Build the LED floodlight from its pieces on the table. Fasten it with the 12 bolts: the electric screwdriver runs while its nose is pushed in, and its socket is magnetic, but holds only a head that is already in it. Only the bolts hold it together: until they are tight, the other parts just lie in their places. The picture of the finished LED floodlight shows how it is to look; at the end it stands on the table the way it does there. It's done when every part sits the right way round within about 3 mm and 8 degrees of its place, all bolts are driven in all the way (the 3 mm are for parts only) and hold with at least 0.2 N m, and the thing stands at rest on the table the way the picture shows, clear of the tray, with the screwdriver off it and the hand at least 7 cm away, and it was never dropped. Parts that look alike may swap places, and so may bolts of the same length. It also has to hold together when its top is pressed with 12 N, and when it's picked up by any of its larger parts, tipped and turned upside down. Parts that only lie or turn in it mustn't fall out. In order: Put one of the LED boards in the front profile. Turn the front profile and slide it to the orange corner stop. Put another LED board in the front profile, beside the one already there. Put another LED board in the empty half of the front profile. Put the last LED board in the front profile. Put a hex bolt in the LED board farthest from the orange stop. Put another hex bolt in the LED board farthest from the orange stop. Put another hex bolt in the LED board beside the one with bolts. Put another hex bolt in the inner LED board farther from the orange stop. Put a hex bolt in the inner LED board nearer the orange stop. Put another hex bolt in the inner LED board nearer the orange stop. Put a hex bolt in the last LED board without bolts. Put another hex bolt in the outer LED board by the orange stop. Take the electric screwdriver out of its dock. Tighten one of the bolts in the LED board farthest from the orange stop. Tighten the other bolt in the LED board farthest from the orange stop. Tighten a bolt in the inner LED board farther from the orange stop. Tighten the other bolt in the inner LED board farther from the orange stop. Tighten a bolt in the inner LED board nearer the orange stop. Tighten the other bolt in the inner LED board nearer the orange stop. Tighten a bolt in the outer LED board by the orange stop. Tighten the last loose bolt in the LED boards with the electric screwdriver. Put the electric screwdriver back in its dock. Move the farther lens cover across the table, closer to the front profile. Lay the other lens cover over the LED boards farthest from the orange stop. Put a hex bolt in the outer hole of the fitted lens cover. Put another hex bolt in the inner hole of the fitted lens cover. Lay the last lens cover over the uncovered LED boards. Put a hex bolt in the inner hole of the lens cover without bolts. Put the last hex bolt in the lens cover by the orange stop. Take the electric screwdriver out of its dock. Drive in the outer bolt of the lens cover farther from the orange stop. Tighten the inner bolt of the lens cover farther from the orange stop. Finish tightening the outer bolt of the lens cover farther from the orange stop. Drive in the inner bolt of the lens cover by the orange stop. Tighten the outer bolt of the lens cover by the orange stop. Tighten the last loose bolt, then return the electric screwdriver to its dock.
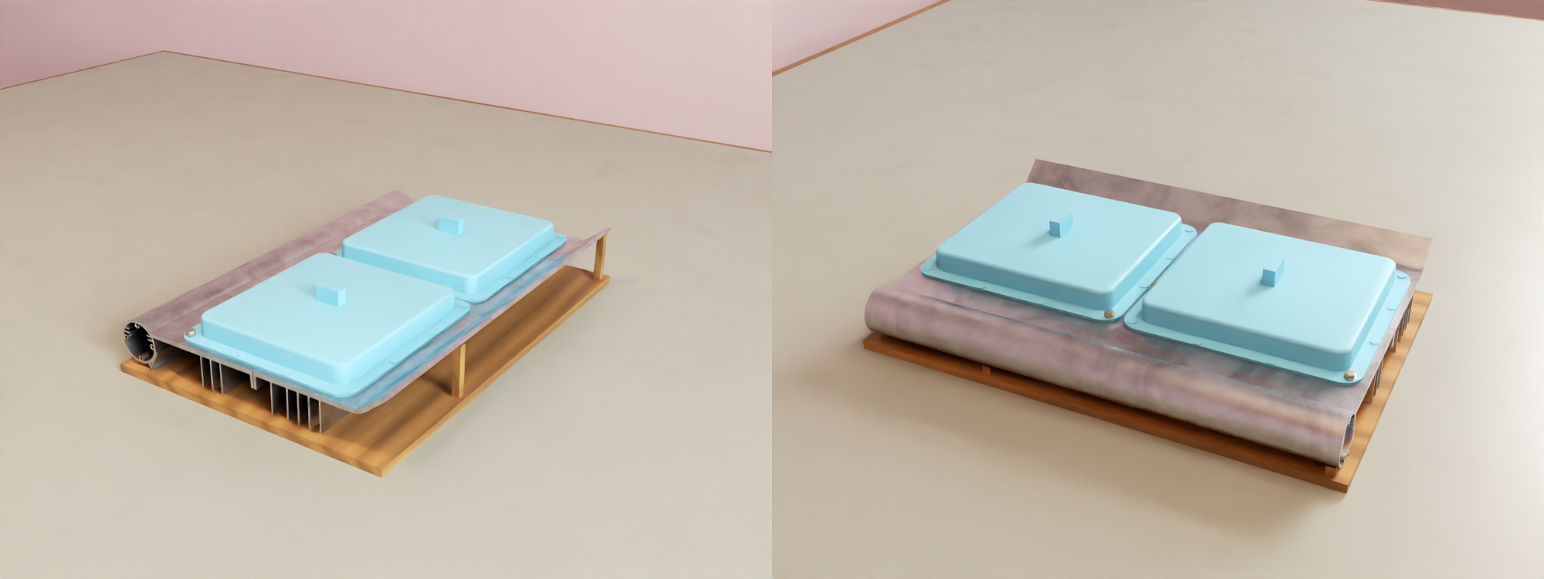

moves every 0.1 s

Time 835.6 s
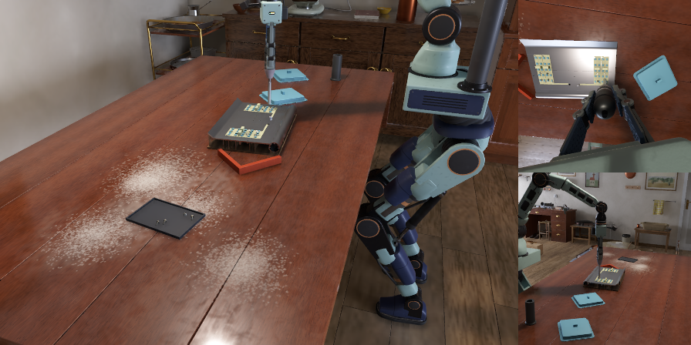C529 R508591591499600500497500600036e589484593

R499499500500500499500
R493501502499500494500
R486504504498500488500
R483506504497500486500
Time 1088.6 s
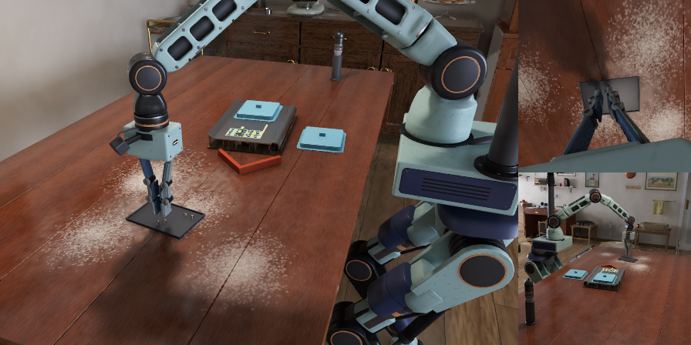C529 R444627437498600497406499535011e518510460

R502504504
R502504504
R501503504
R501503503500499500500
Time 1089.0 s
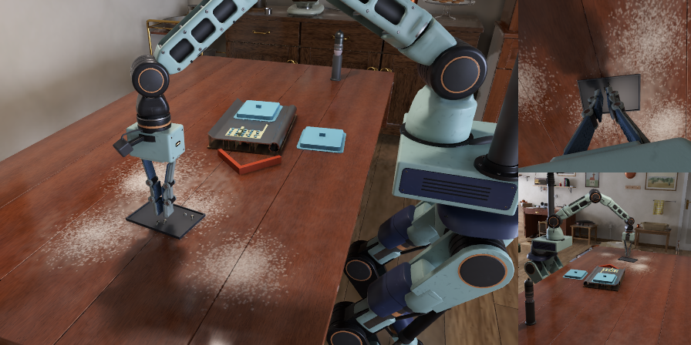C529 R445628439498600497406499534011e518510461

R502504503
R502504504
R501503504
R501504503
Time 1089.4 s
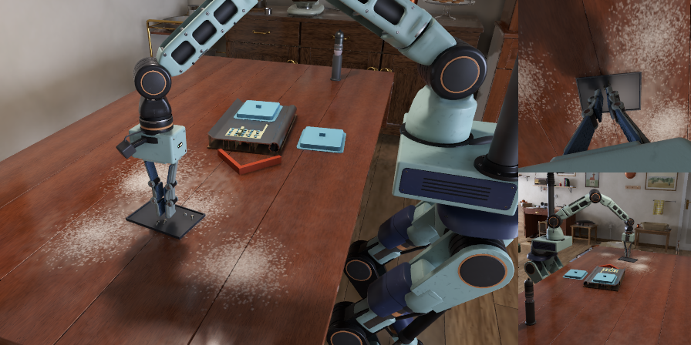C529 R446630441498600497406499533011e518510462

R500504503500499500500
R500505503
R500505501
R500505500
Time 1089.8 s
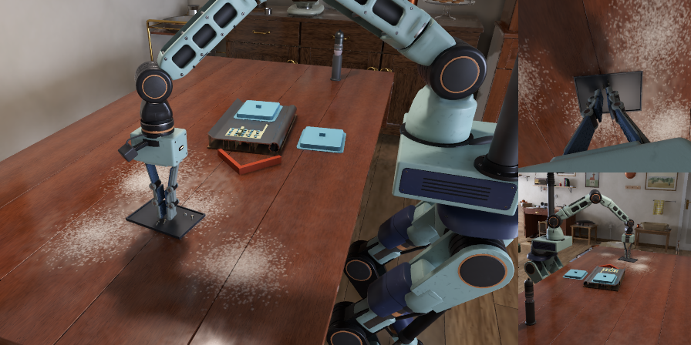C529 R446632441498600497405499532011e517511463

R500505500
R501506500
R501506500
R500504500
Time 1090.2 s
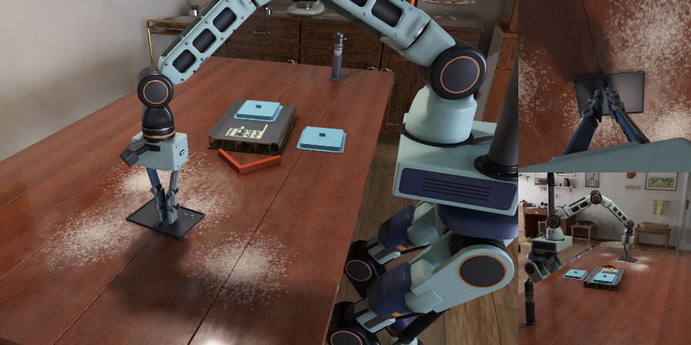C529 R446634441498600497405500532011e516512463

R500502500
R500500500
hold
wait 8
R500500500500500500489
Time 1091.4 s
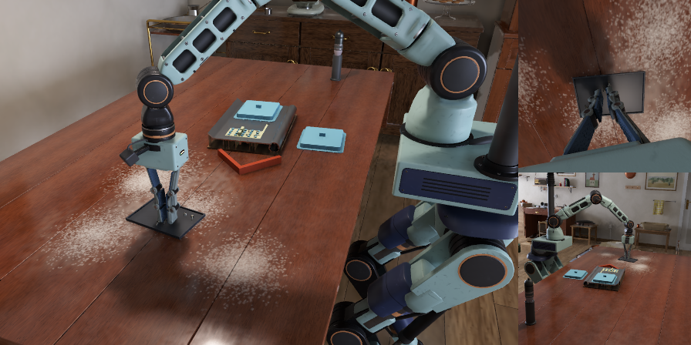C529 R446634441498600497405499532011e516512462

hold
hold
hold
hold
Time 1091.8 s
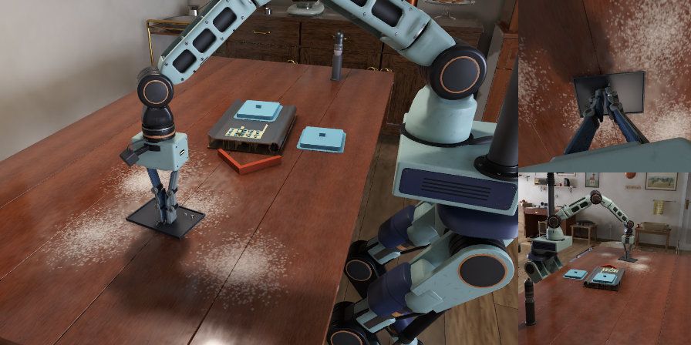C529 R446634441498600497405499532006e516512462

hold
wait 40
R500494502500501499500
R502485504500503499500
R505481513498509497500
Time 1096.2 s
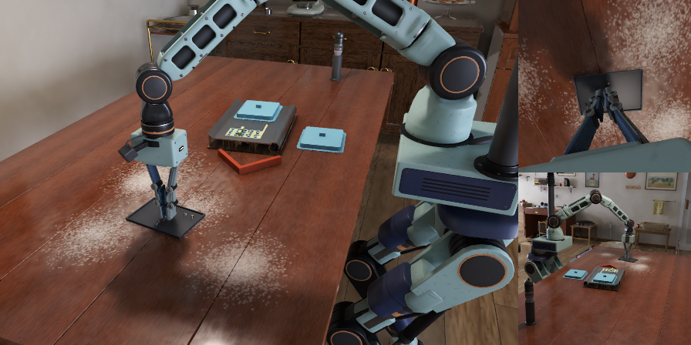C529 R446631442499600497406500534006e517511463

R509482526496517495500
R512486537495524492500
R515490543494529491500
R517494544493532490500
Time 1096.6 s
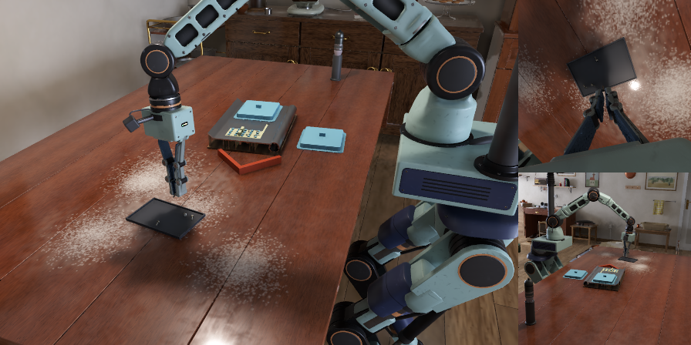C529 R452625456506599488423512563006e521507472

R518496543492533490500
R518495540492533490500
R518495537492532490500
R518495537492532490500
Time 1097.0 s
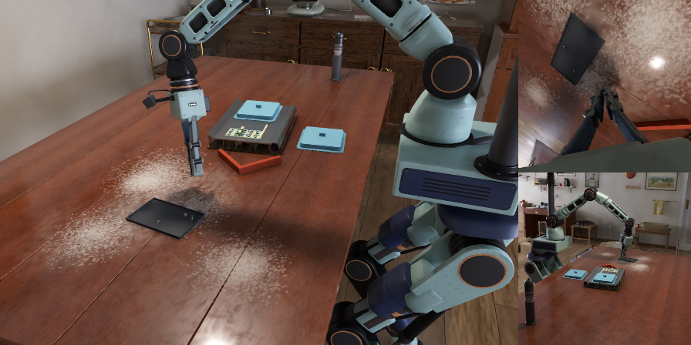C529 R461623474510595472466530589006e526506485

R517495536492532490500
R517495537491532490500
R517495536490532490500
R516494535490532491500
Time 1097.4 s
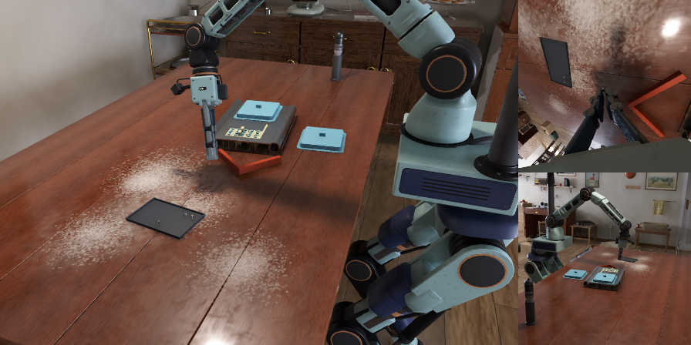C529 R469621489505589455516544588006e532505497

R516494534490532491500
R515494533489531491500
R514495533488532491500
R513494535487532492500
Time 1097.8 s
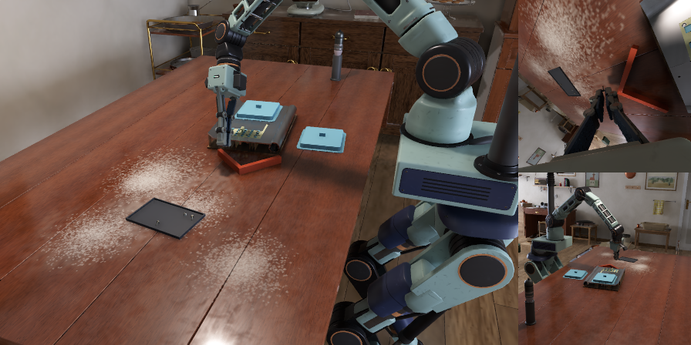C529 R476618504491581441560552561006e539506508

R513492536487531492500
R514491539487531493500
R514491539486531493500
R515492542485531494500
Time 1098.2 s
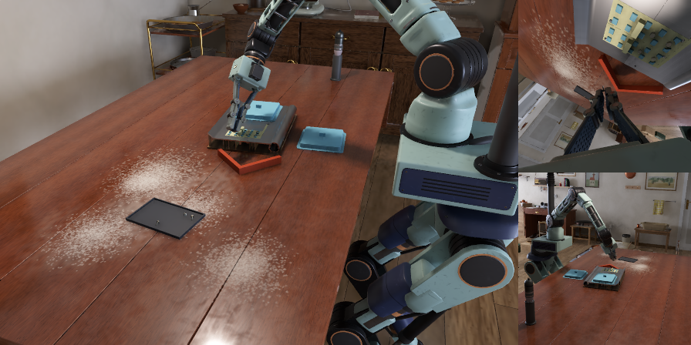C529 R482614520469570436584552515006e549506518

R516493542484531495500
R518493542484530496500
R520494543484529496500
R522495544484529497500
